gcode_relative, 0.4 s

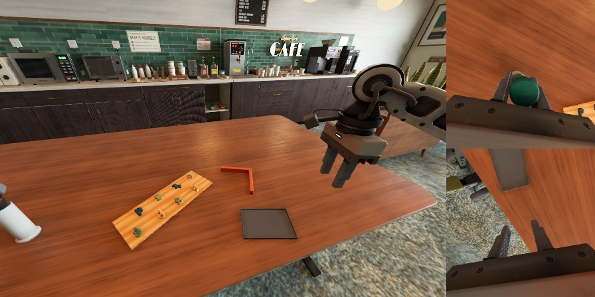R 369 -328 181, 0 1 -100, 98 -17 0, 41. L 478 473 164, 39 14 -91, 34 -94 0, 32. Base. Head -10 31. Camera 129 -16 430, 85 -15 -51, -18 -98 0

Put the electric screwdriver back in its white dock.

T2 G91 G1 X-0.5 Y1.0 Z-0.9 A-0.3 B-0.1 C0.0 S70.5
